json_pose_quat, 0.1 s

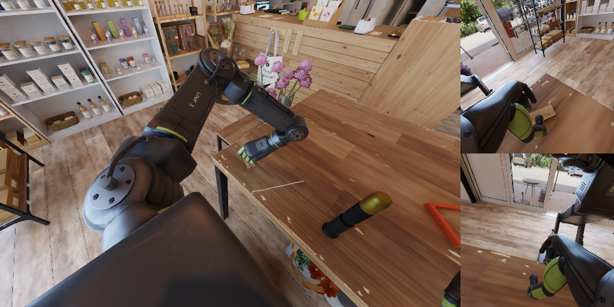R 369 -279 113, -4 -47 -88, -99 12 -1, 32, tips 15 15 109, 16 79 109, 6 43 74, -10 41 66, -21 39 60. L 415 333 40, 14 33 -93, 92 -40 0, 16, tips 17 -26 106, 17 -68 107, 6 -44 74, -10 -40 66, -21 -39 60. Base. Head 49 48. Camera 74 60 529, 43 50 -75, 76 -65 0
{"right": {"position": [0.369, -0.279, 0.113], "rotation": [0.178, 0.643, -0.726, 0.166], "gripper": 0.032, "thumb": [0.015, 0.015, 0.109], "index": [0.016, 0.079, 0.109], "middle": [0.006, 0.043, 0.074], "ring": [-0.010, 0.041, 0.066], "little": [-0.021, 0.039, 0.060]}, "left": {"position": [0.415, 0.333, 0.040], "rotation": [0.101, -0.821, -0.541, -0.151], "gripper": 0.016, "thumb": [0.017, -0.026, 0.106], "index": [0.017, -0.068, 0.107], "middle": [0.006, -0.044, 0.074], "ring": [-0.010, -0.040, 0.066], "little": [-0.021, -0.039, 0.060]}, "base": [0.000, 0.000, 0.000], "head": [0.858, 0.843]}

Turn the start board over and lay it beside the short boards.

{"right": {"position": [0.369, -0.280, 0.113], "gripper": 0.031, "thumb": [0.015, 0.014, 0.109], "middle": [0.006, 0.044, 0.073]}, "left": {"position": [0.414, 0.333, 0.038], "gripper": 0.015, "thumb": [0.017, -0.025, 0.107], "index": [0.018, -0.069, 0.108], "middle": [0.006, -0.044, 0.075], "little": [-0.020, -0.039, 0.059]}}
